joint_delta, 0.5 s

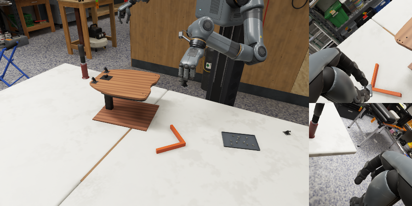R joints 30 124 -64 124 58 -22 65, 470 -505 1054, 0 -1 -100, 96 -27 0, 12, tips 17 26 123, 25 67 125, 6 44 75, -13 40 67. L joints 7 35 -2 113 10 -91 48, 545 405 1006, -1 -1 -100, -81 -59 1, 1, tips 17 -34 124, 24 -56 125, 6 -45 65, -13 -42 58. Torso joints 744. Base. Camera 1032 1060 1406, -40 -74 -54, -89 46 2

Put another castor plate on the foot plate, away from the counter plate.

R500501500500501501499501t500500500i500500500m500500500r500500500 L711435404259402461650499t501493499i499507498m500500500r500501501 B500500500
